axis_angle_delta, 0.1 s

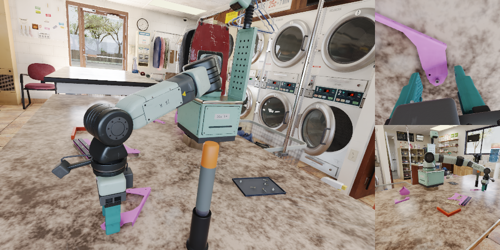R 468 427 22, -1 1 -100, -5 100 1, 50. Camera 500 835 371, -42 -86 -28, -91 41 10

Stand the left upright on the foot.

position: 0.1 -0.1 -0.9; rotation: 0.38 -0.92 -0.06 0.1
